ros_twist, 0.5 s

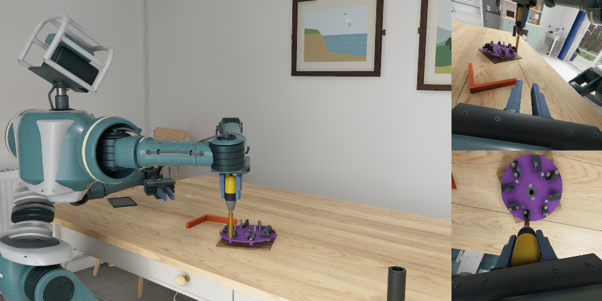R 410 -311 167, 1 0 -100, 41 -91 0, 36. L 472 55 91, -34 -92 -22, -94 34 0, 18. Base. Camera -783 -1405 543, 72 68 -14, 68 -73 0

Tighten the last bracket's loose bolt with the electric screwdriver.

right_twist: {linear: {x: 0.000, y: 0.001, z: 0.010}, angular: {x: 0.00, y: 0.00, z: 0.00}}
right_gripper: {position: 0.000}
left_twist: {linear: {x: 0.000, y: 0.000, z: 0.000}, angular: {x: 0.00, y: 0.00, z: 0.00}}
left_gripper: {position: 0.018}
cmd_vel: {linear: {x: 0.000, y: 0.000}, angular: {z: 0.000}}
